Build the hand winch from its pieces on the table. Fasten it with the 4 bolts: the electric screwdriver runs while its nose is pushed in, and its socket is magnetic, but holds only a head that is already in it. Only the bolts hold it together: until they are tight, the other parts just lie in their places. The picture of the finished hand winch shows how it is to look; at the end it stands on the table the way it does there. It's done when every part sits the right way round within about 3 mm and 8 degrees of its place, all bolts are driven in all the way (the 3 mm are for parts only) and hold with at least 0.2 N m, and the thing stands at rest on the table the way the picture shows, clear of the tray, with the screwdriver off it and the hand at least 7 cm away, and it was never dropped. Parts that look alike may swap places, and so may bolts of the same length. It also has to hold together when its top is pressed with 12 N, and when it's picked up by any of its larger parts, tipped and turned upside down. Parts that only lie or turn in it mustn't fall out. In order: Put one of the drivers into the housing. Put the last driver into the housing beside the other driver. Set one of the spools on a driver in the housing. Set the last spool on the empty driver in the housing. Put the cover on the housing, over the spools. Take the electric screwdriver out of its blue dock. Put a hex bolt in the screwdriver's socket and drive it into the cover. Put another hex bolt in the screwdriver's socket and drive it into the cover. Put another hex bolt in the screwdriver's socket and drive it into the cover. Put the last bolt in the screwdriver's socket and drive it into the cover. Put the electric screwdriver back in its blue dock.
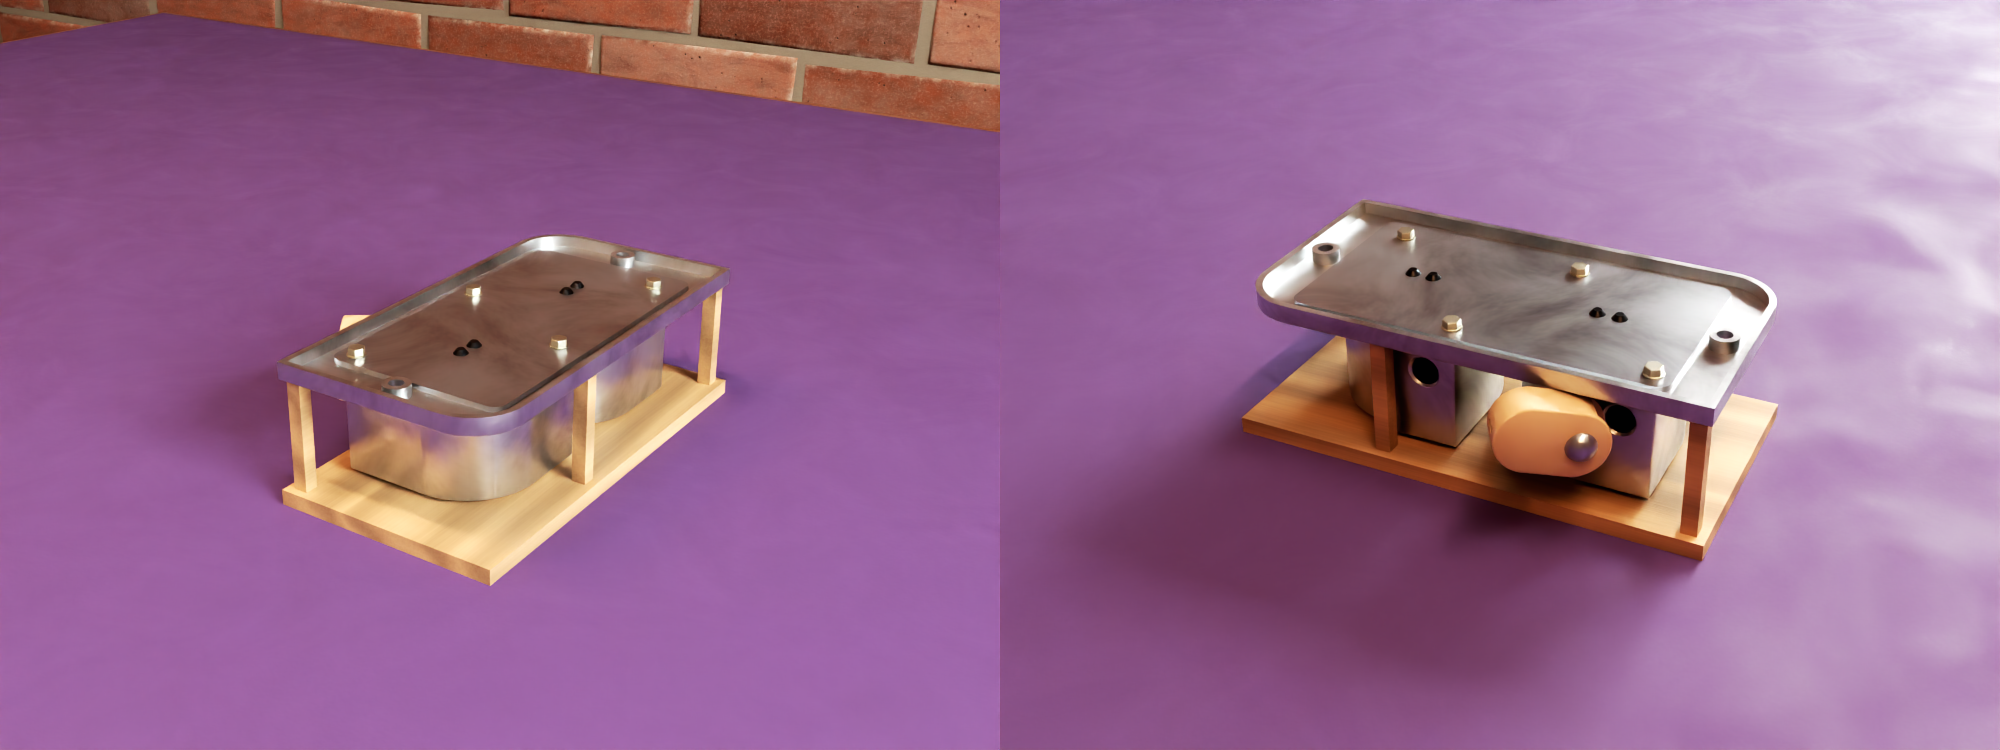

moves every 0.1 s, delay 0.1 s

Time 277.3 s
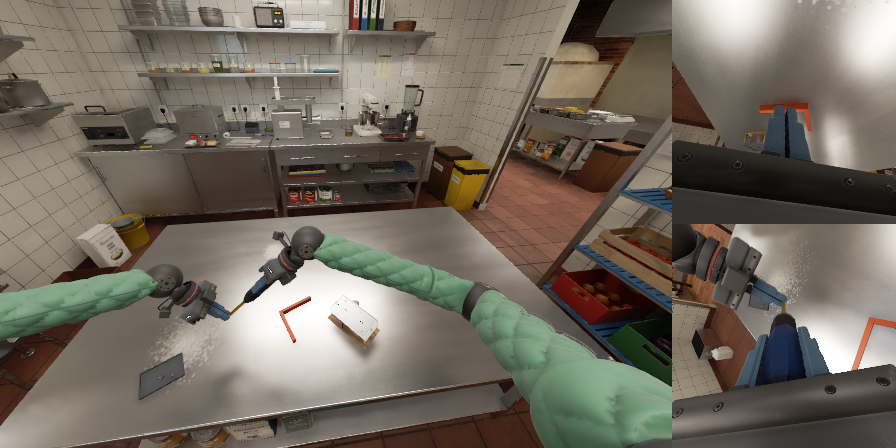C536 R443634354430571490540550576032e601635340 L415665349551586508486499599002e311571256

R499499499
R502497499 L501497499
R502497499
hold
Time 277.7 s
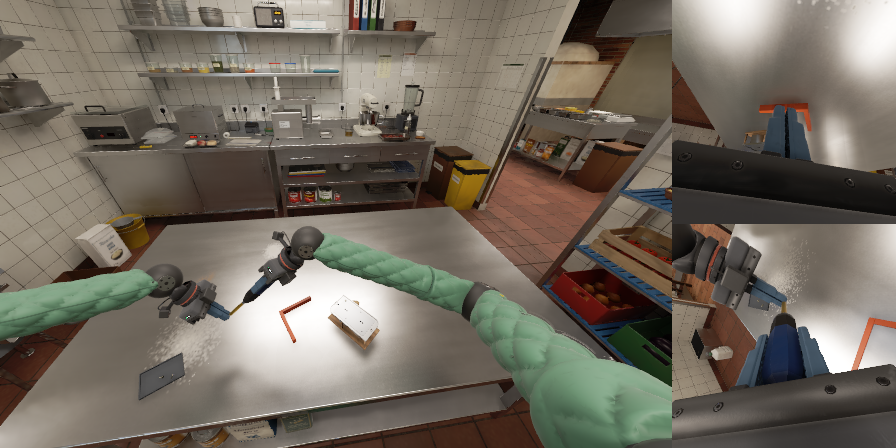C536 R443634353430571490540550576032e600635340 L415665349551586508486499599002e311571256

hold
hold
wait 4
R501498499498502500500
R501498499493507499500
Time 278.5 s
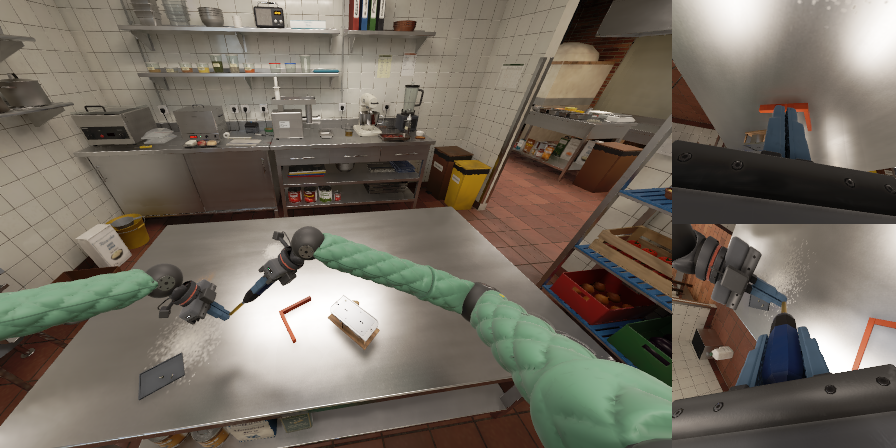C536 R443634354430571490541551576032e601635340 L415664349551586508486499599002e311571256

R501498499489512499500
R500498499487514499500
R500498499486514499500
R501499499486514499500
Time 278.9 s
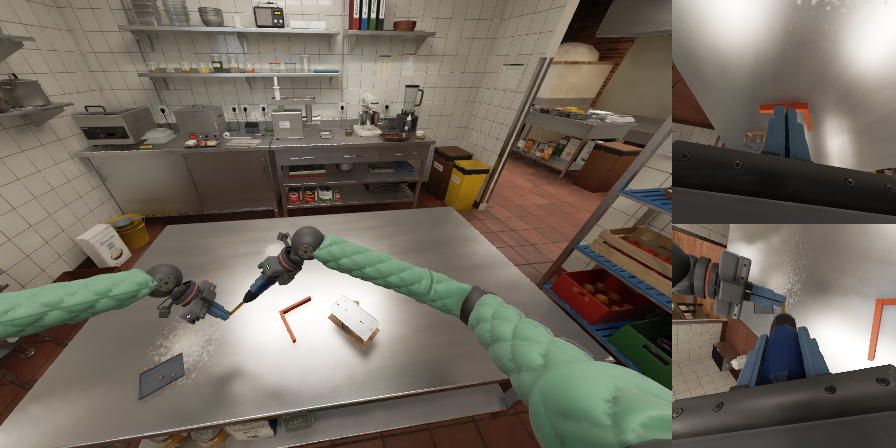C536 R443634354430571490554561558032e599637339 L415664350551586508486499599002e310571256

R501499499486515499500
R501498499484517498500
R500498499481519498500
R500498499479521498500
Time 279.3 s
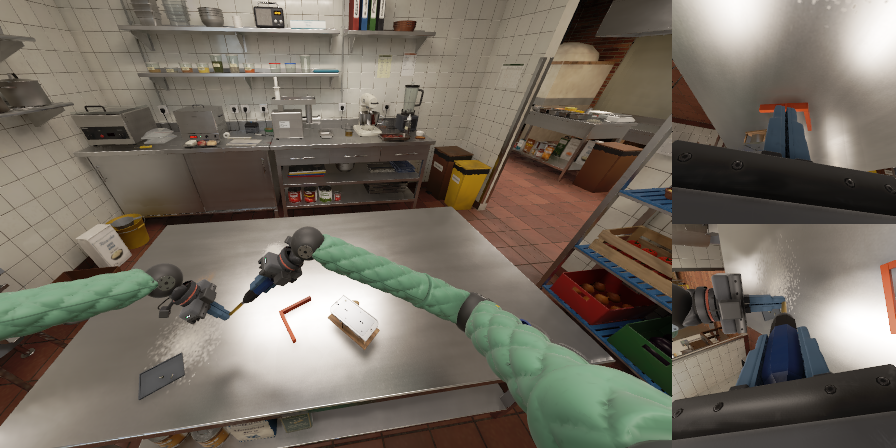C536 R443635354430571491567569528032e597641336 L415664350551586508486499599001e310571256

R500498499478522498500
R501499499477523498500
R501498499477523498500
R500498499478523498500
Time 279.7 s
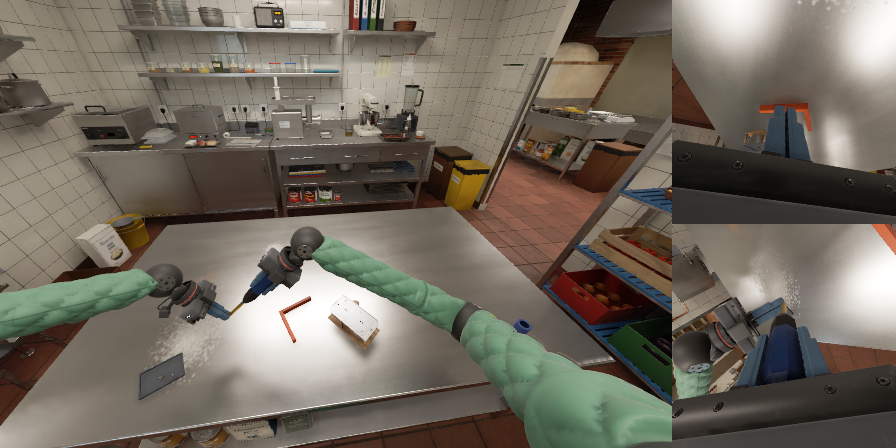C536 R443635354430571490571567481032e594647332 L415664350551586508487499599001e311571256

R500498499478523498500
R500498499478523498500
R501498499478523498500
R501499499479521499500
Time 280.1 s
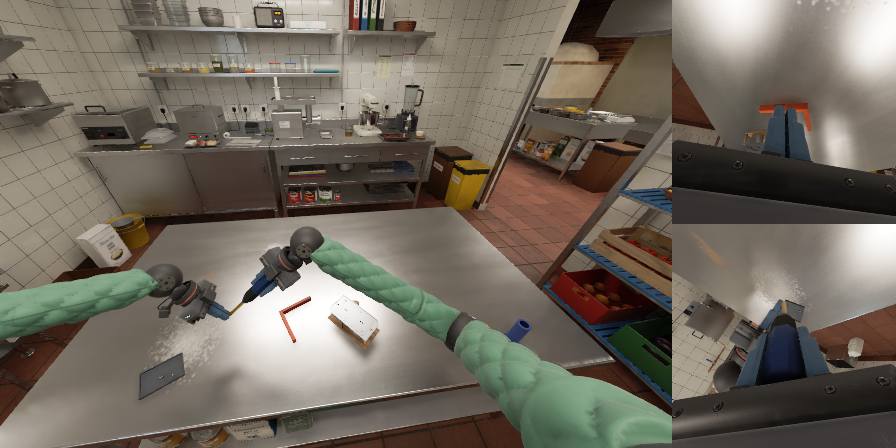C536 R443635354431571491560550437032e590653328 L415664350551586508487499599002e311571256

R500499499483518499500
R500498499491510499500
hold
hold
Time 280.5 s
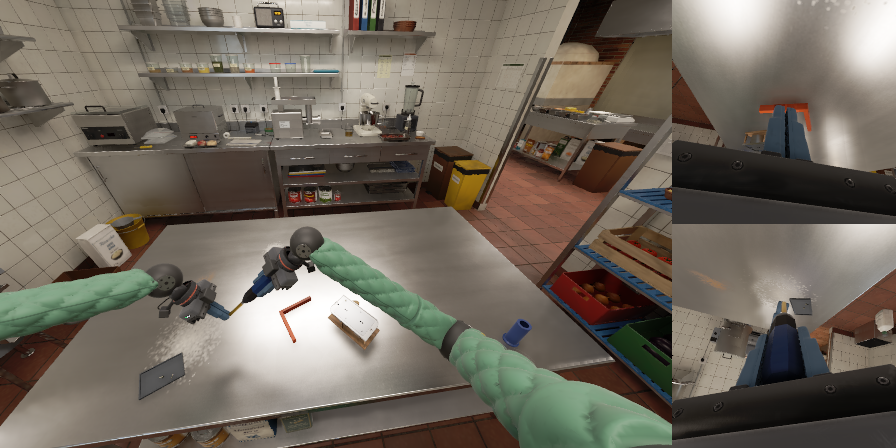C536 R443635354431571491545533417032e586657325 L415664350551586508486499599002e311571256

hold
Re486512490
hold
hold
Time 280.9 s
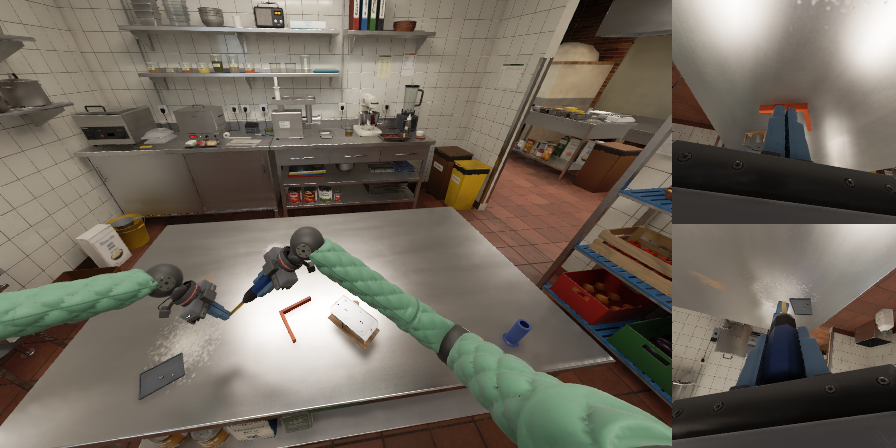C536 R443635354431571491545533417032e584659323 L415664350550586508486499599002e311571256

L502499499500500500514
L503499499500500500508
hold
hold
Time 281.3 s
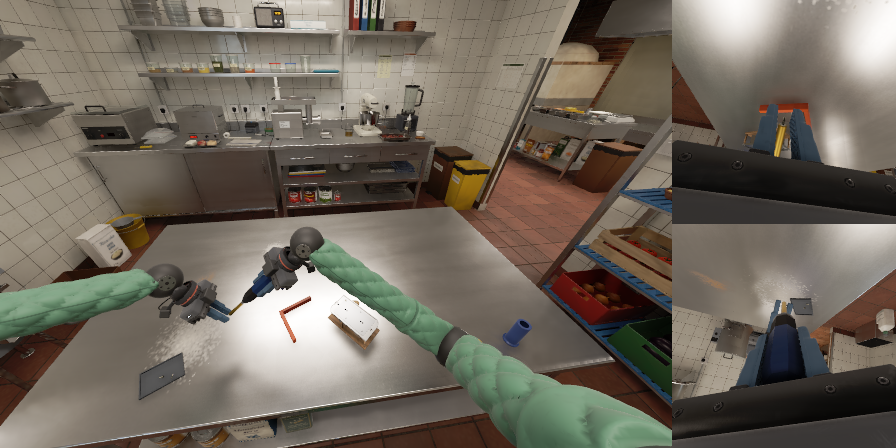C536 R443635354430571491545534417032e584660322 L415665350551586508486499599014e311571257

R501497499501500501500
hold
hold
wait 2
R503496500
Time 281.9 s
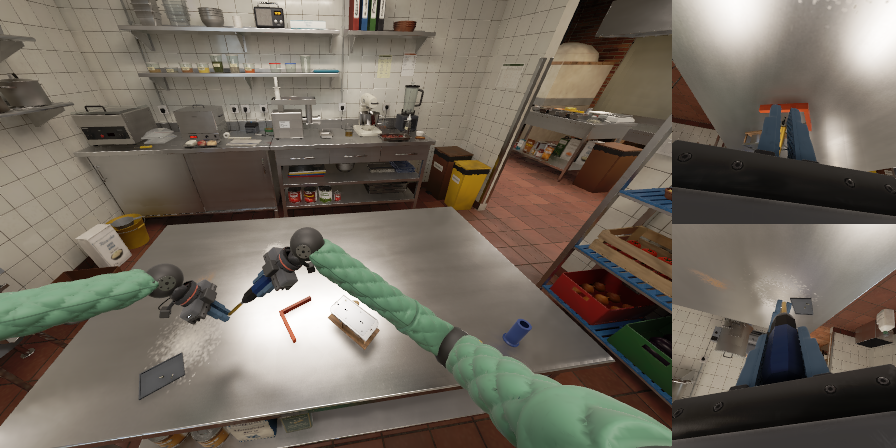C536 R443635354430571491545534418032e584660322 L415665350551586508486499599009e311571256

R506493500
R512489499500500500500
R520488499500500498500 L499499498
R531490499501500494500 L495501496500500502500
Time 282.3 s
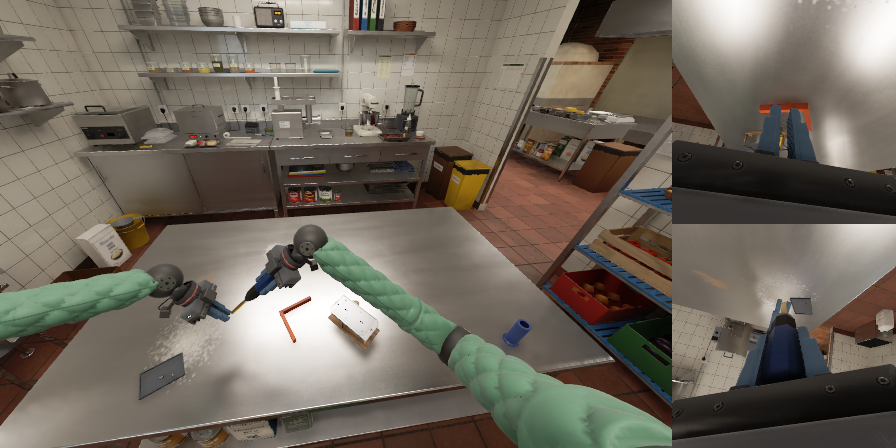C536 R446633354431571491545534418032e585660322 L415665350551586508486499599009e311571256

R542493498501500490500 L488504491500500505500
R550497496502500487500 L477508483499500508500
R556500495502500484500 L466513476498500511500
R557501494502500483500 L460516473498500513500
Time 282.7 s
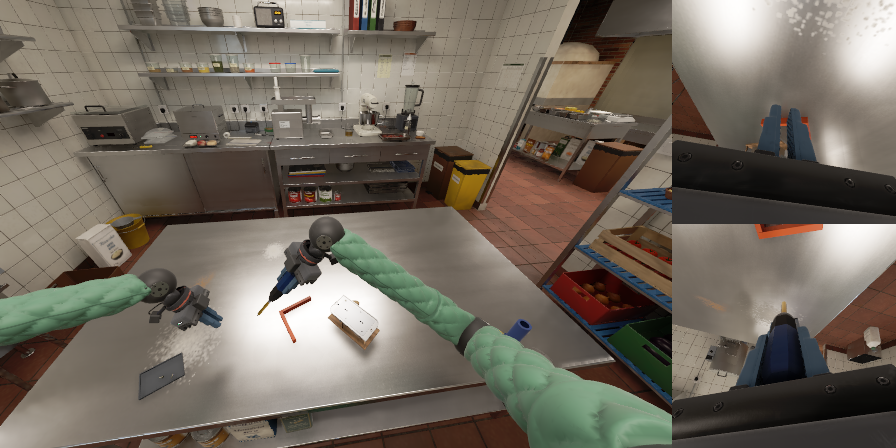C536 R464631353443582493550528418032e596653325 L407668344543590507486499599009e309570252

R557501495502500483500 L457517471498500514500
R556500495502500483500e544461513 L459516471498500514500e496495481
R556499497502500483490e551447516 L459516472498500514500
R556498497502500484490e549445513 L459515474499500514500
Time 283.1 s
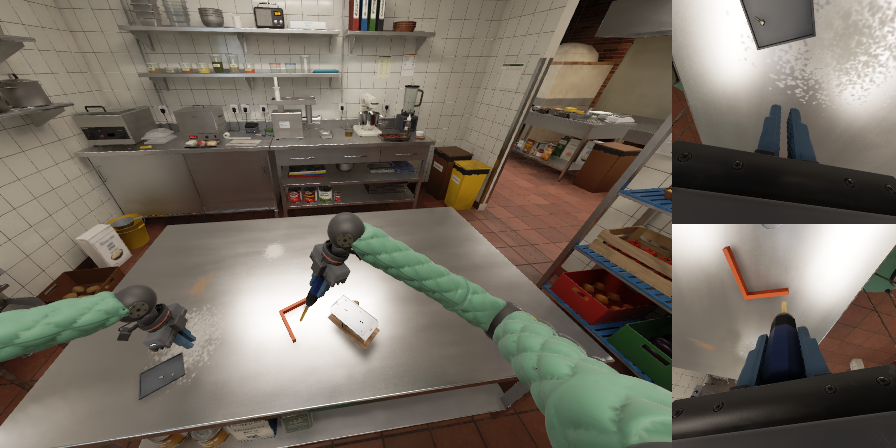C536 R489632352467594496556517419032e614641329 L388676333524597504487499599009e307568241

R555499496502500484490e547444510 L460516473498500514500
R552500496502500485500e542445507 L464515475498500512500
R547500497501500487500e535451503 L469513479499500510500
R537502497501500489500 L478513485499501508500
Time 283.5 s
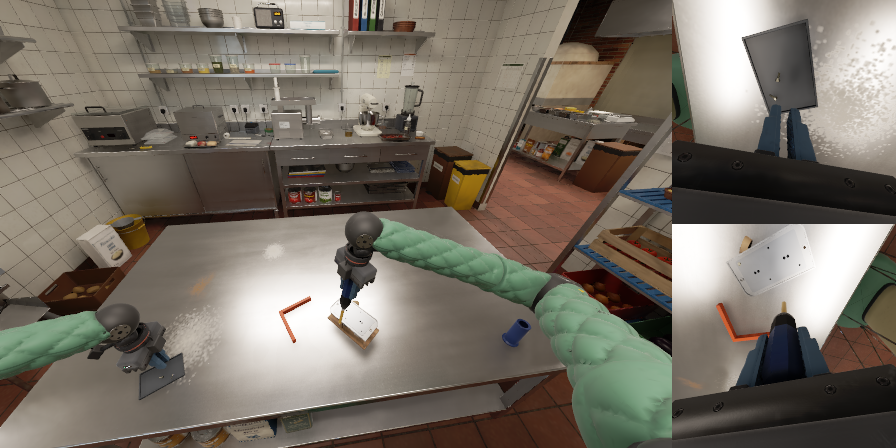C536 R511634350489599499559506419032e635617333 L371683322506600502487499599009e305567231

R526504498501500492500e513485498 L488512491499500505500
R518505499500500495500e509488499 L494510495
R511503499500500497500e507488501 L497506497500500502500
R506501499e503489503 L499503498
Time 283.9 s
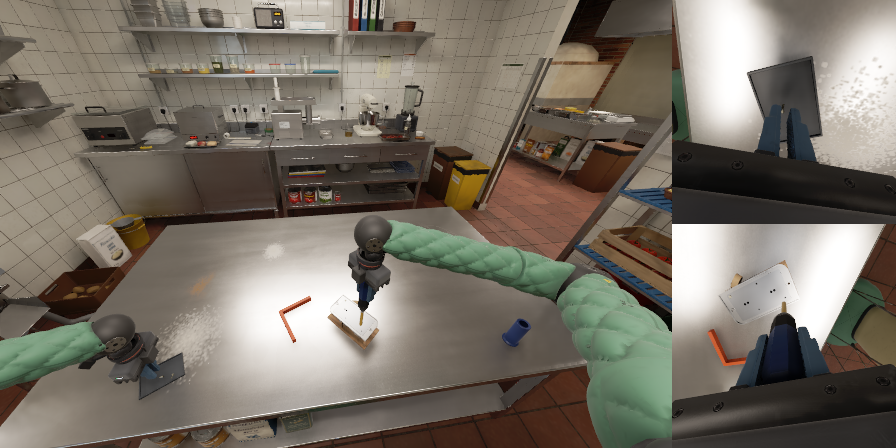C536 R520636350499600500559500419032e643607332 L366688319500600501487499599009e305568229

R503500498e501491503
R501500498 L501499499
L501499499
hold
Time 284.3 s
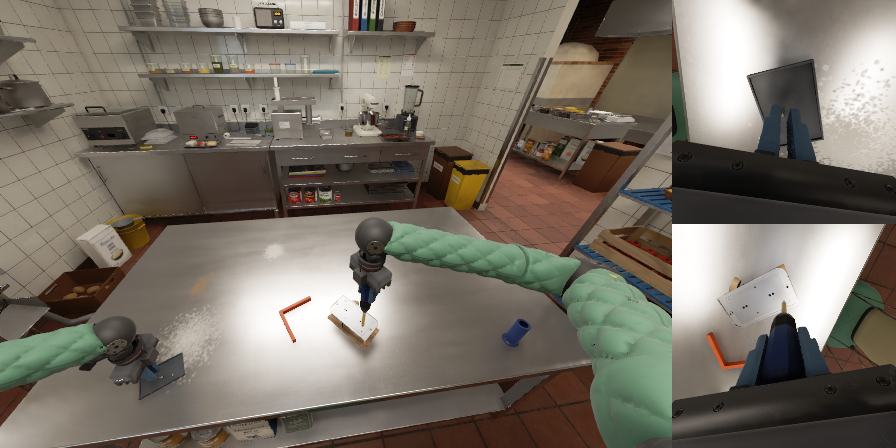C536 R522637350500600500559500419032e645604332 L365689318499600501487499599009e305568229

hold
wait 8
L501499499
L500501500
L500503500
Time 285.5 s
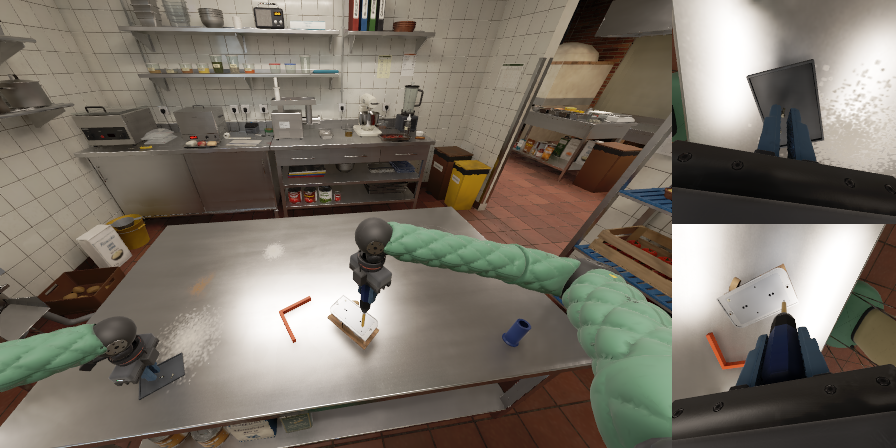C536 R522637350500600500559500419032e645604332 L365689318499600501487499599009e305568229

L500504499
L501504499
L501504499
L501504499
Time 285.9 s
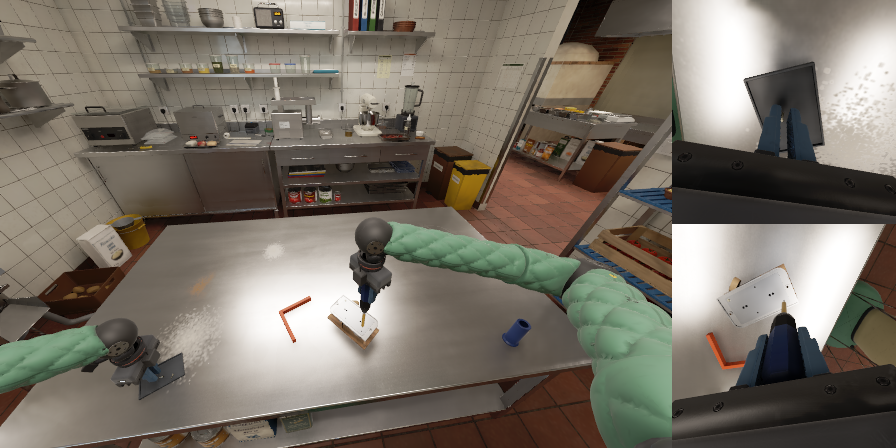C536 R522637350500600500559500419032e645604332 L365692318499600501487499599009e305569230

L501504499
L502503499
L501503499
L500502500
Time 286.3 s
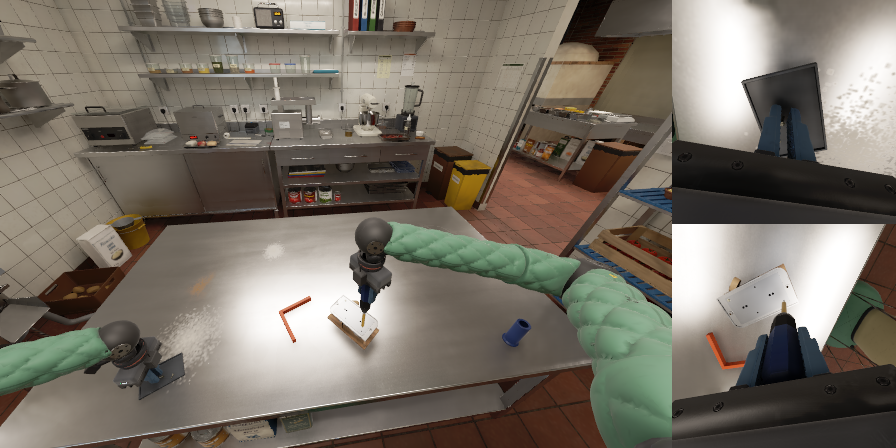C536 R522637350500600500559500419032e645604332 L365694318499600501487499599009e305569231

L500501500
L501501499
L501501499
L501498499
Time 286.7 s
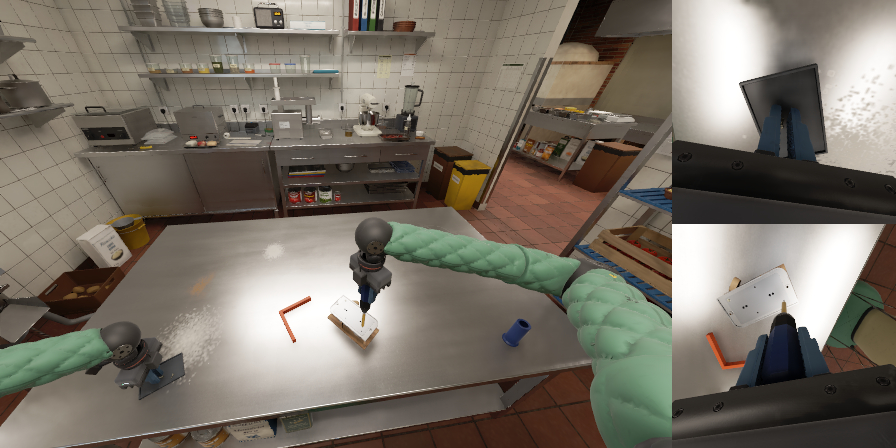C536 R522637350500600500559500419032e645604332 L365696319499600501487499599009e306570232

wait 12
L501499499
L501499499500500500491
hold
hold
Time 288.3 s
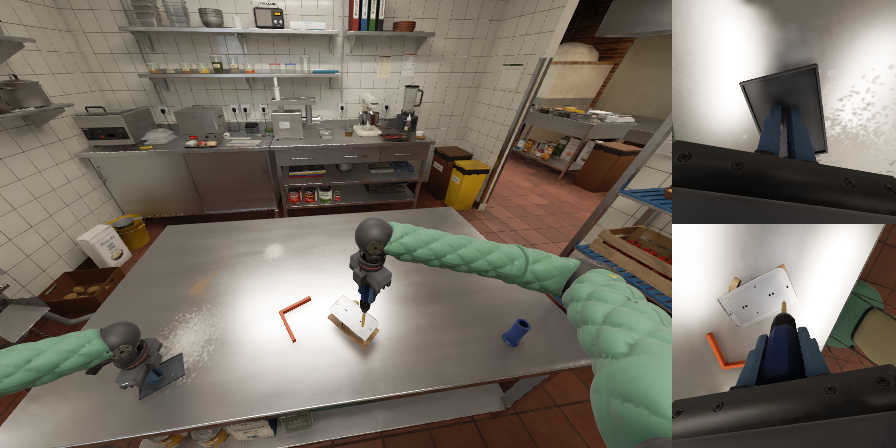C536 R522637350500600500559500419032e645604332 L365695319499600501487499599009e306570232

hold
hold
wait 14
R501499499
R500501499
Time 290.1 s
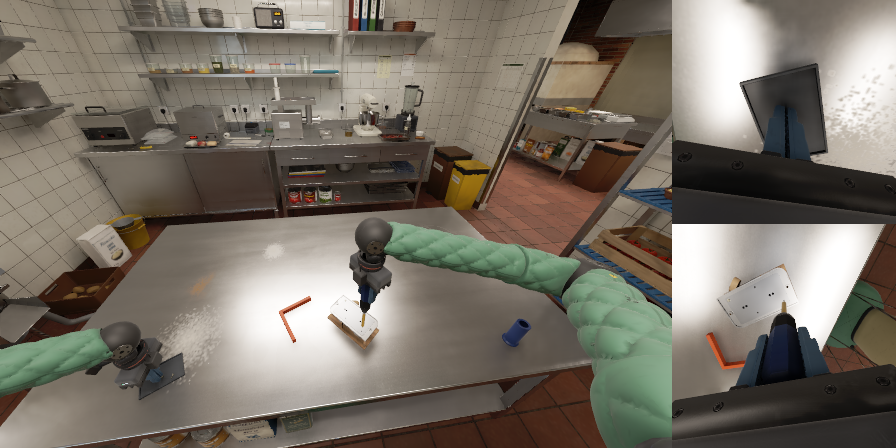C536 R522637350500600500559500419032e645604332 L365695318499600501487499599002e306570232

R499503498
R500503498
R501503499
R501503499
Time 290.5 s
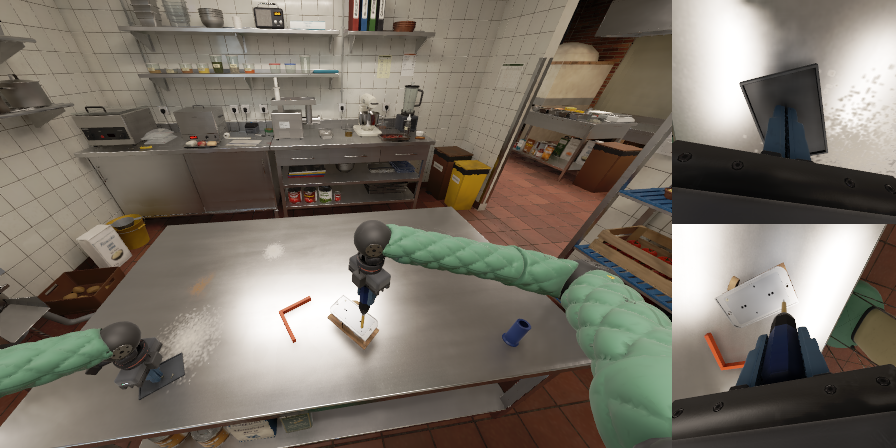C536 R521639349500600500559500419032e644605332 L365695318499600501487499599002e306570232

R501503499
R501503499
R501502499
R501501499
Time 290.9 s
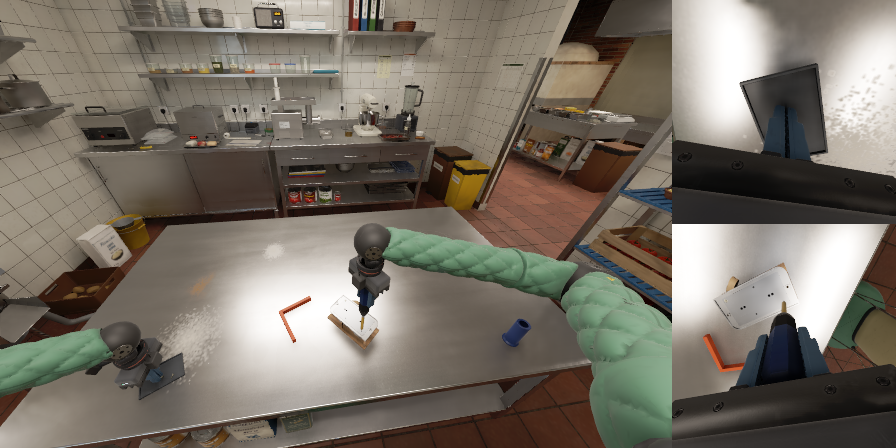C536 R521641349500600500559500419032e644606331 L365695318499600501487499599002e306570232

R501500499
R501500499
R501500500
R502501500
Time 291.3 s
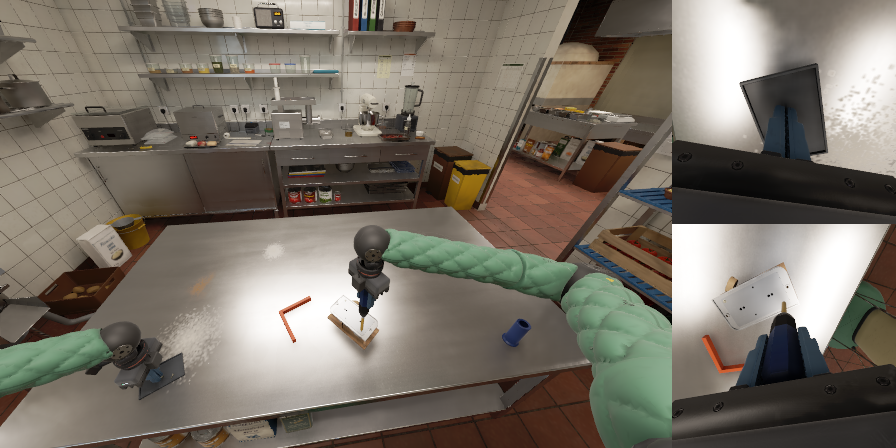C536 R521642349500600500559500419032e644606331 L365695318499600501487499599002e306570232

R502501499
R501501499
R501500499
R501500499
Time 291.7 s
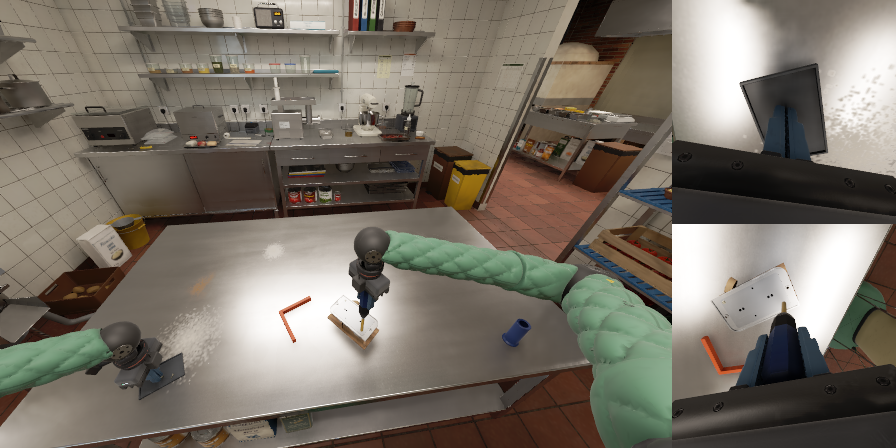C536 R521644350500600500559500419032e645607330 L365695319499600501487499599002e306570232

R501500499
R501498499
hold
hold
hold
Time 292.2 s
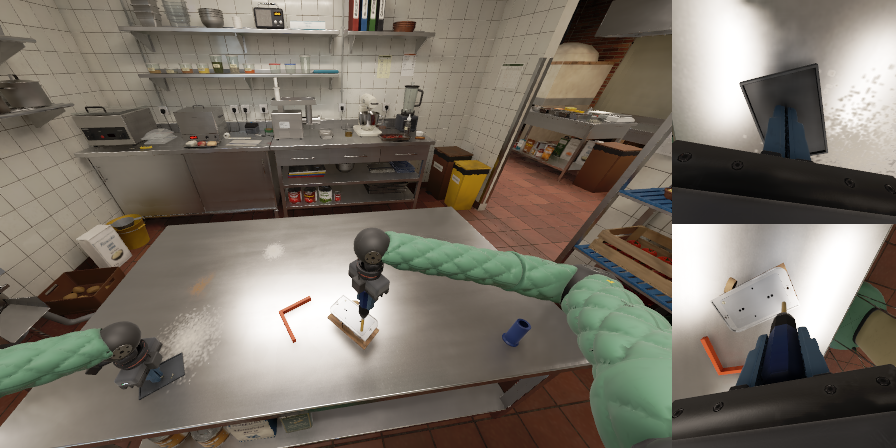C536 R521644350500600500559500419032e645607330 L365696319499600501487499599002e306570232

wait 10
R501501499
R501504499
R501505499
R501505499
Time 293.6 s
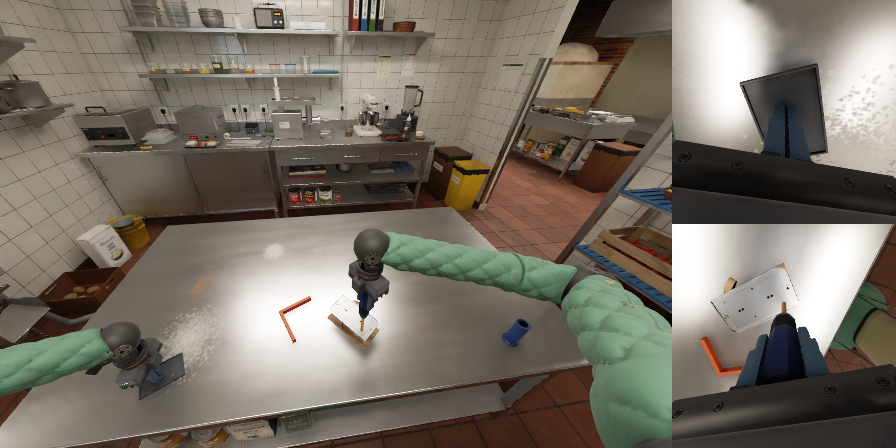C536 R521645350500600500559500419032e645608330 L365696319499600501487499599002e306570232

hold
hold
hold
hold
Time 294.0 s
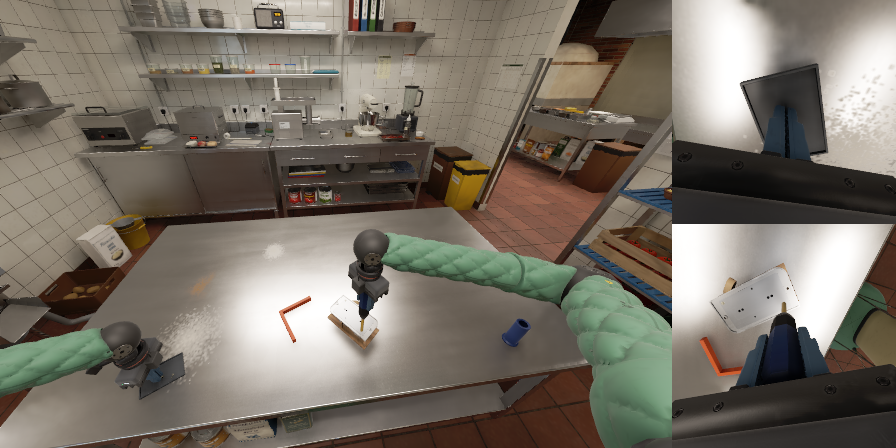C536 R521645350500600500559500419032e645608330 L365696319499600501487499599002e306570233

hold
R501504499
hold
hold
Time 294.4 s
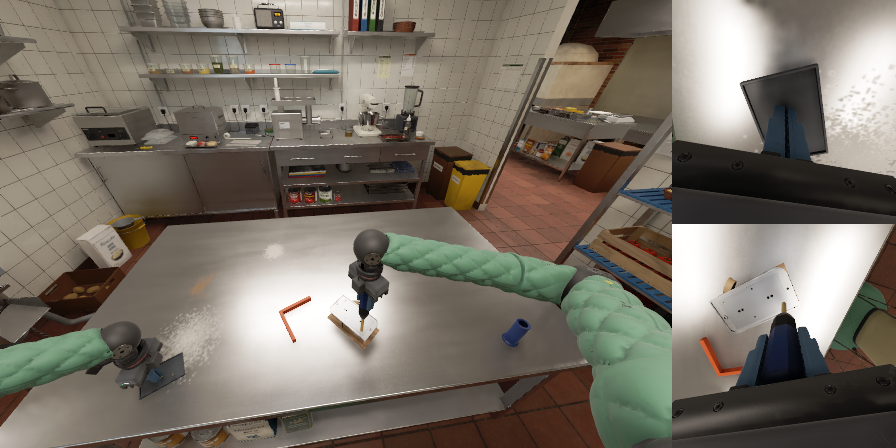C536 R521645350500600500559500419032e645608330 L365696319499600501487499599002e306570233

R501503499
hold
R501503499
R501504499
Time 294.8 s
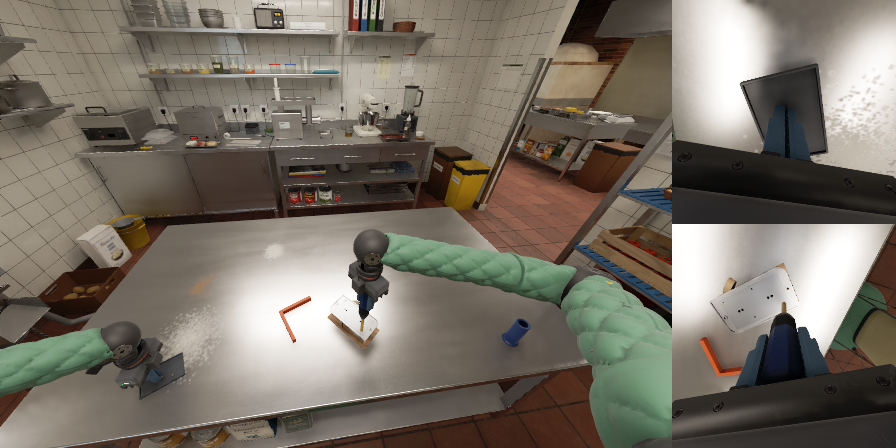C536 R521645350500600500559500419032e645608330 L365696319499600501487499599002e306570233

hold
hold
hold
hold
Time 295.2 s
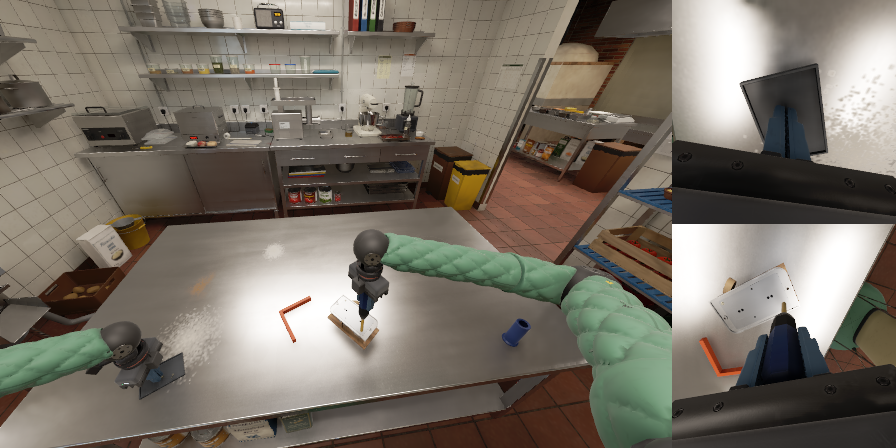C536 R521646350500600500559500419032e645608330 L365696319499600501487499599002e306570233

hold
hold
hold
hold
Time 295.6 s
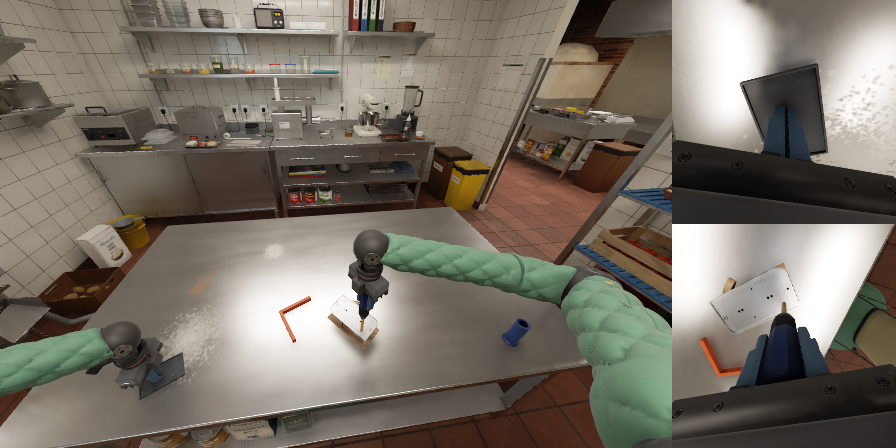C536 R521646350500600500559500419032e645608330 L365696319499600501487499599002e306570233

R501504499
hold
hold
hold
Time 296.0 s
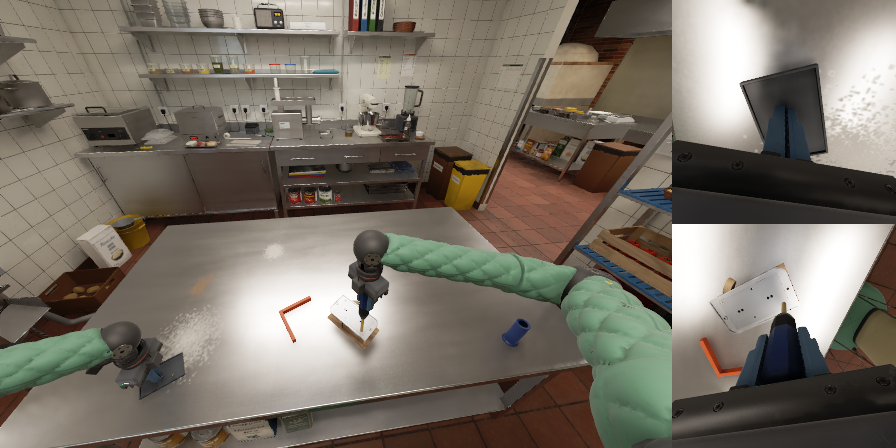C536 R521646350500600500559500419032e645608330 L365696319499600501487499599002e306570233

hold
hold
hold
R501504499
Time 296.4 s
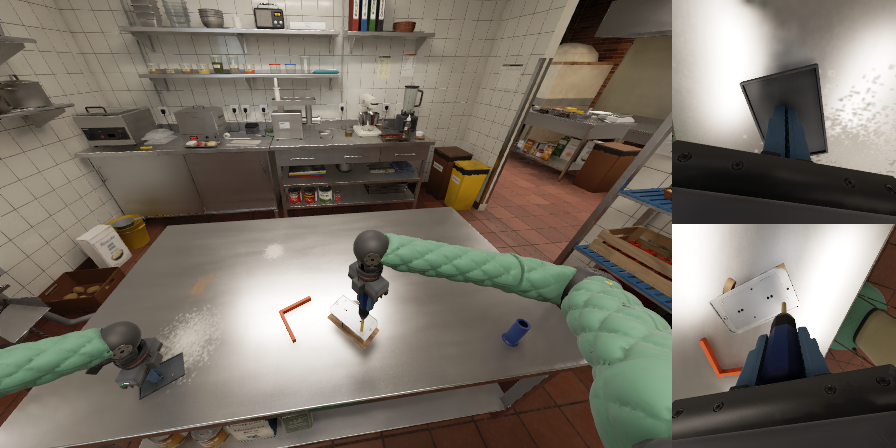C536 R521646350500600500559500419032e645608330 L365696319499600501487499599002e306570233

hold
hold
hold
hold
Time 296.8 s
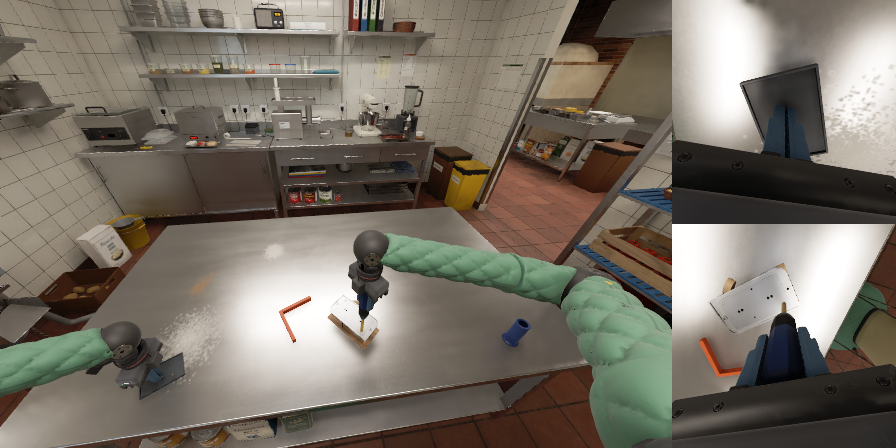C536 R521646350500600500559500419032e645608330 L365696319499600501487499599002e306570233

hold
R501504499
hold
hold
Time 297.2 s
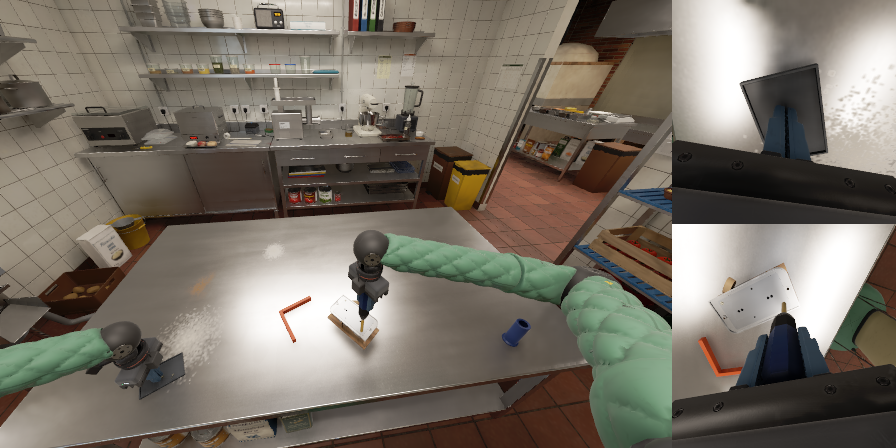C536 R521646350500600500560500420032e645608330 L365696319499600501487499599002e306570233

hold
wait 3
Re472587466
hold
hold
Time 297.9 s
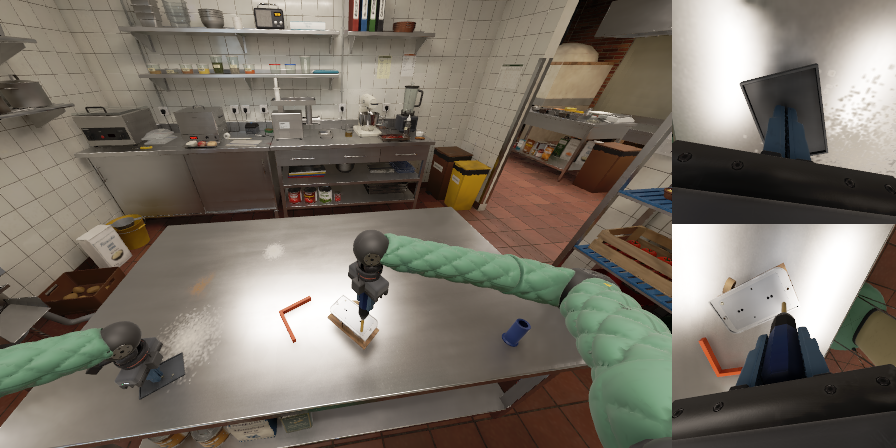C536 R521646350501600500559500420032e643613329 L365696319499600501487499599002e306570233

hold
hold
L501498499
R500502499e501498501 L501496500
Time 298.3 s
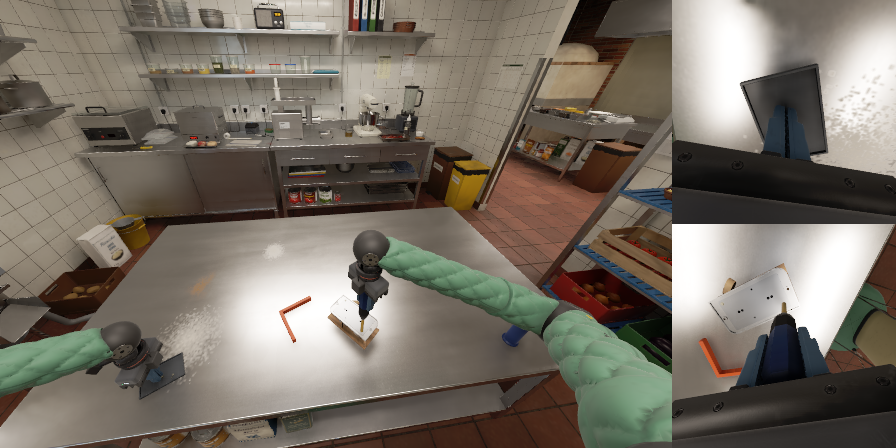C536 R521646350501600500559500419032e638629322 L365696319499600501487499599002e306570233

R500500498e503492505 L501493500
R500493499e505483509 L504485501500500499500
R499486499500499502500e505476514 L509476504500500497500
R494479499500494504500e505467518 L520473512501500494500
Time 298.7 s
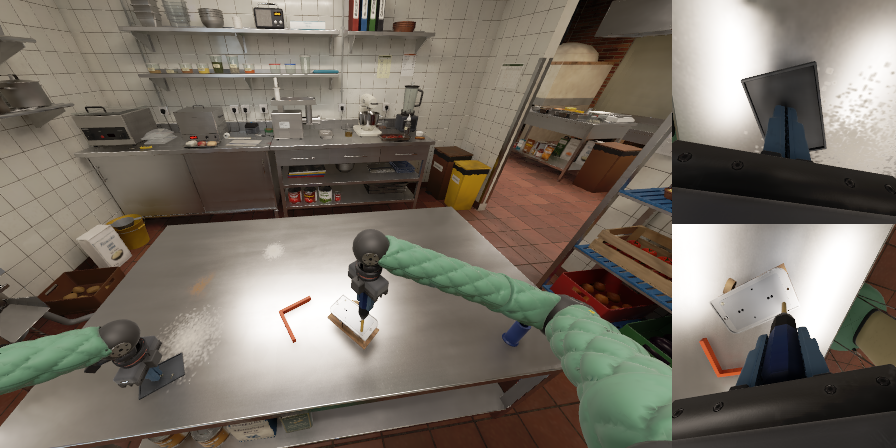C536 R521645350501600500559499419032e639625324 L365694319499600501487499599002e305569231

R489473500500488506500e503463522 L532476518501500490500
R481468502501480508500e497470520 L540476524502500488500
R474468502501474511500 L544478526502500487500
R470466502502471513500 L547478528502500485500
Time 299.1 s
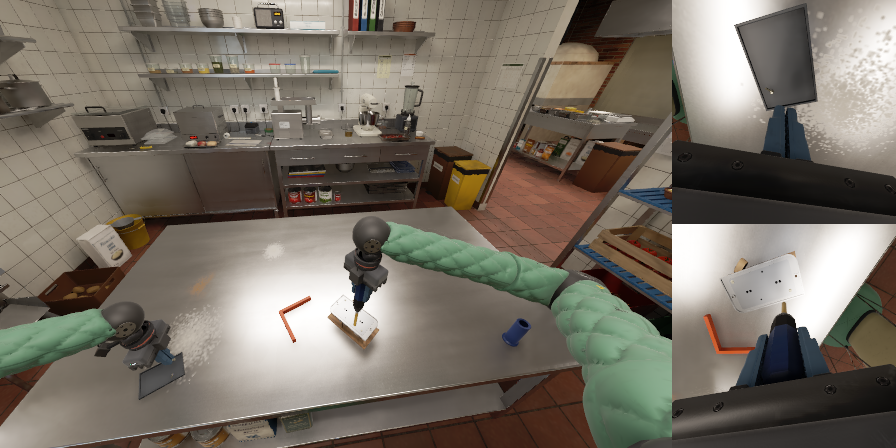C536 R517636350495600500569503427032e641611332 L375683325510599502487499599002e306568235

R470468501504471513500 L547479528502500485500
R468470501506471514500 L547478528503500485500
R466474502506471514500 L547478528502500485500
R462480503507472514500 L543479526502500486500e508505532
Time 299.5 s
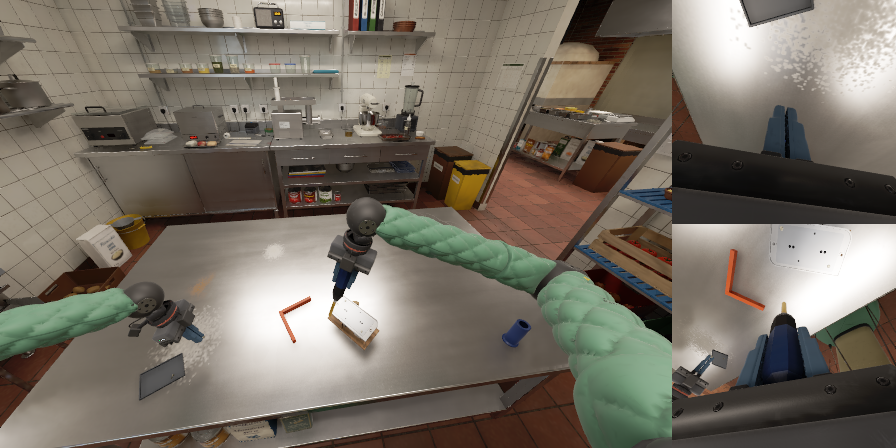C536 R504624351477597498591521463032e634610337 L395675337531595505487499599002e308570246

R459485503509473514500 L539480523502500488500
R459489503511473514500 L526486515502500492500
R460491502512474514500 L514492507501500496500
R461496502513475515500 L506495502
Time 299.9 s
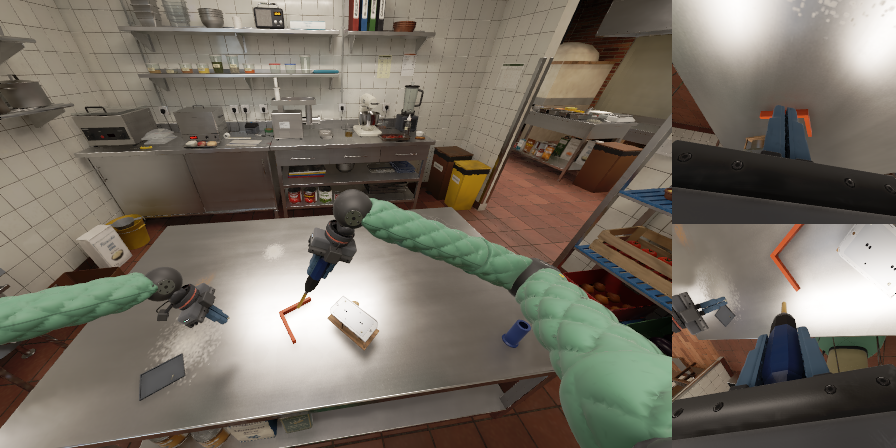C536 R486617352459591495591541506032e624613342 L413667348548587507487499599002e310572255

R461504502514475515500 L503497500500500499500
R463513502515476515500
R467517503515478514500
R469518502514481513500
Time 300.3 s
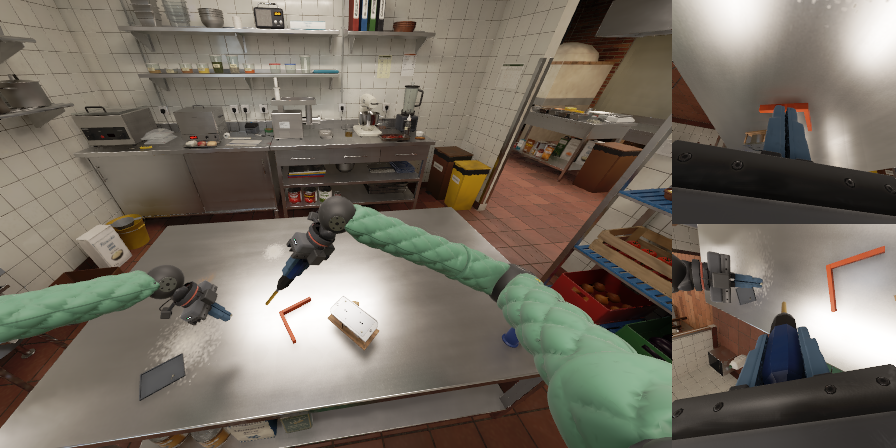C536 R469617353443582493570553547032e616621342 L415666350551586507487499599002e311573256

R473516500512485510500e485518498
R477515498509490507500 Le501500506
R484513498505495504500
R489510498502497503500
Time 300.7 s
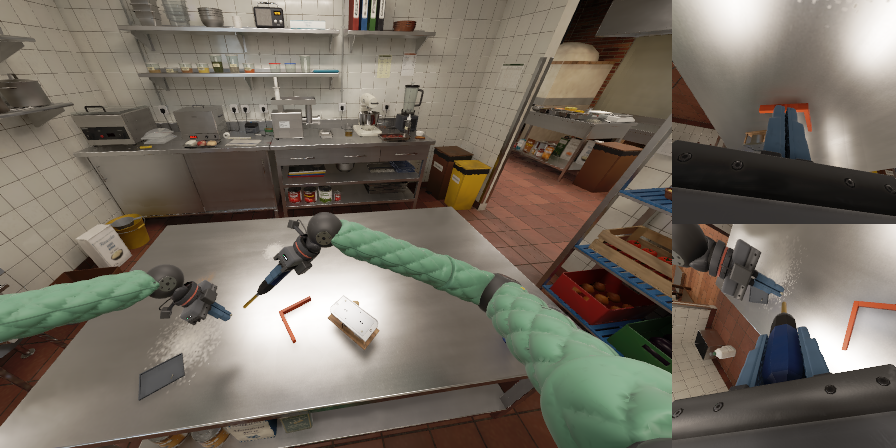C536 R454625354432572491544551574032e610628341 L415665350551586507487499599002e311571256

R492507498
R496504499
R499501499
R500499499
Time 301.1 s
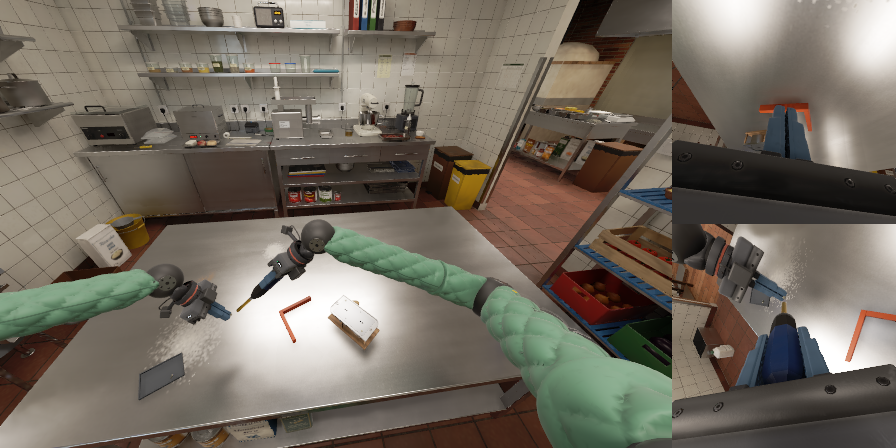C536 R450629354430571490541550576032e607631340 L415665350551586507487499599002e311571257

R500498499
hold
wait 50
R500498500
R497499500
